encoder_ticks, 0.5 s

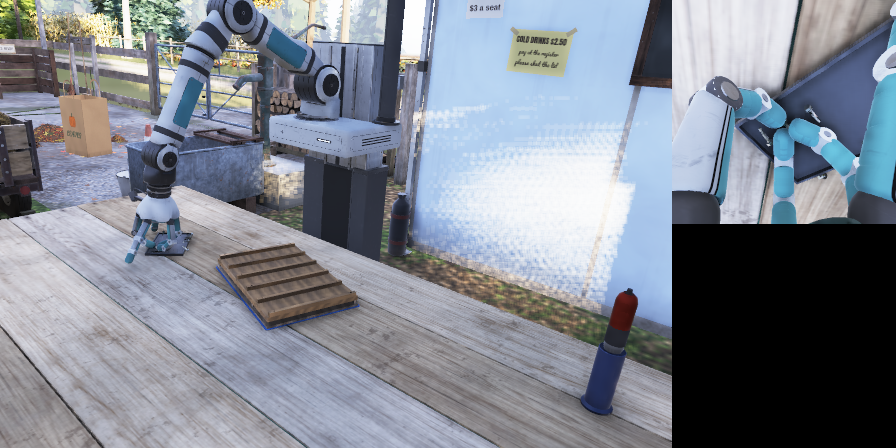R joints 4 54 99 -10 22 -130, 603 -55 765, 7 -7 -99, -71 70 -10, 9, tips 0 -11 133, 109 -35 132, 7 10 133, -8 11 133, -113 -37 129. Torso joints 716. Base. Camera 1206 1059 1293, -72 -60 -34, -65 75 5
2094,2660,3179,1930,2304,566,9,0,-11,133,109,-35,132,7,10,133,-8,11,133,-113,-37,129,716,0,0,2048

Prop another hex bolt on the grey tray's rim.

2094,2660,3179,1930,2304,565,0,0,-9,132,113,-36,129,7,9,132,-2,2,135,-112,-37,129,716,0,0,2048
